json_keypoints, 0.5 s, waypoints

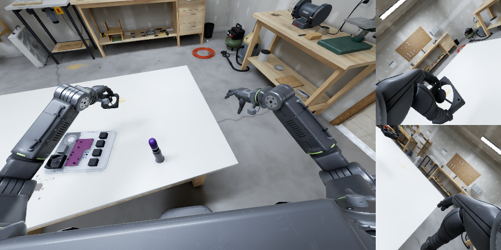R 542 -260 1007, 23 11 -97, 88 41 26, 80, tips 12 -7 104, 20 85 105, 5 85 105, -8 33 56, -18 33 50. L 623 309 1010, 26 0 -97, -97 0 -26, 61, tips 13 -4 105, 20 -78 106, 6 -78 105, -8 -36 47, -18 -36 43. Base. Head -6 54. Camera 127 -8 1450, 58 -6 -81, -10 -99 0
{"right": {"points": [514.5, -273.4, 1122.5, 498.7, -280.2, 993.7, 585.9, -239.5, 1019.3], "thumb": [12.4, -6.9, 104.3], "index": [20.0, 85.2, 105.3], "middle": [5.3, 85.4, 105.3], "ring": [-8.2, 33.4, 55.8], "little": [-18.2, 33.3, 50.3]}, "left": {"points": [591.8, 308.8, 1126.0, 584.0, 309.1, 999.6, 662.3, 308.9, 1020.8], "thumb": [12.6, -4.3, 104.8], "index": [19.7, -78.3, 105.9], "middle": [5.5, -77.8, 105.5], "ring": [-8.4, -35.9, 47.0], "little": [-18.1, -35.5, 42.6]}, "base": [0.0, 0.0, 0.000], "head": [-0.104, 0.942]}

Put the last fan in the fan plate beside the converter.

{"right": {"points": [514.3, -272.0, 1123.0, 498.4, -278.8, 994.2, 585.7, -238.1, 1019.9], "thumb": [12.5, -6.1, 104.5], "index": [19.8, 84.6, 105.3], "middle": [5.3, 85.1, 105.3], "ring": [-8.2, 33.4, 55.9], "little": [-18.2, 33.3, 50.4]}, "left": {"points": [591.6, 310.3, 1125.7, 591.0, 310.6, 1001.3, 654.9, 310.4, 1018.6], "thumb": [12.7, -14.4, 104.7], "index": [19.7, -73.0, 105.8], "middle": [5.0, -72.8, 105.3], "ring": [-8.5, -36.0, 46.7], "little": [-17.8, -35.6, 42.7]}, "base": [48.0, 119.0, 0.139], "head": [-0.104, 0.943]}
